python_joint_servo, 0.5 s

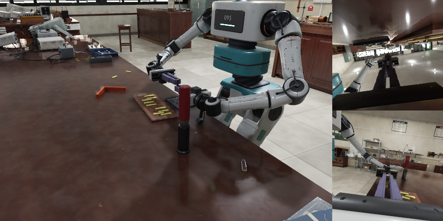R joints 33 44 -58 92 -29 51 -104, 421 -10 124, 0 100 1, 100 0 -1, 12. L joints 28 40 -53 87 -35 54 -104, 420 10 94, 0 -100 0, 100 0 0, 10. Torso joints 318. Base. Camera 1022 988 489, -44 -80 -40, -88 48 0
right.servo_j([0.570, 0.766, -1.008, 1.601, -0.503, 0.891, -1.817])
right.gripper.move(0.012)
left.servo_j([0.485, 0.699, -0.922, 1.525, -0.603, 0.949, -1.818])
left.gripper.move(0.010)
torso.move(0.318)
base.move(0.000, 0.000, 0.000)

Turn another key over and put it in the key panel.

right.gripper.move(0.000)
left.gripper.move(0.027)
